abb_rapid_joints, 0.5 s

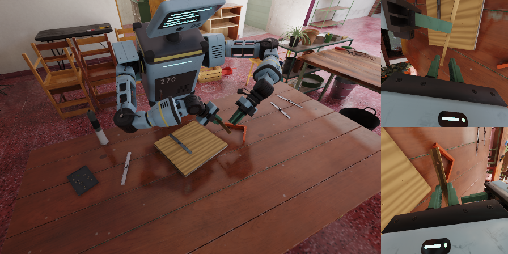R joints 89 19 -71 103 -102 60 -106, 450 98 159, -1 71 -71, 0 71 71, 15. L joints -54 130 67 100 135 -46 -154, 516 141 186, 0 -71 -71, 0 71 -71, 24. Torso joints 411. Base. Camera 1071 -325 766, -69 29 -66, 41 91 -3
T_ROB_R: MoveAbsJ [88.8,19.3,-70.9,103.1,-102.1,60.5,-105.6], vmax, fine, tool0;
T_ROB_R: g_MoveTo 15.1;
T_ROB_L: MoveAbsJ [-53.5,129.9,67.3,100.0,135.1,-45.7,-153.8], vmax, fine, tool0;
T_ROB_L: g_MoveTo 23.6;
Set_torso [411.2];
Set_base [0.0,0.0,0.0];

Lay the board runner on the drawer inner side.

T_ROB_R: g_MoveTo 0.2;
T_ROB_L: MoveAbsJ [-51.5,127.4,68.1,99.8,136.2,-49.6,-154.4], vmax, fine, tool0;
Set_base [-0.1,-0.1,0.0];
